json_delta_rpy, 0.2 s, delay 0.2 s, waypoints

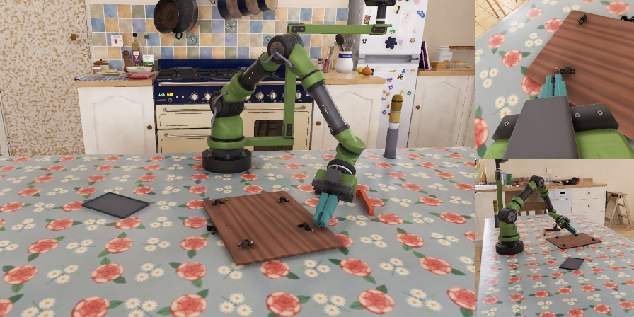R 476 186 28, 63 -50 -60, -62 -78 0, 6. Camera 1259 -83 433, -95 9 -31, 9 100 1

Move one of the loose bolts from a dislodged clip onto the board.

{"arm": {"position": {"x": 0.0, "y": 0.0, "z": 2.0}, "rotation": {"roll": 0.3, "pitch": 0.5, "yaw": 0.0}, "grip": 0.00}}
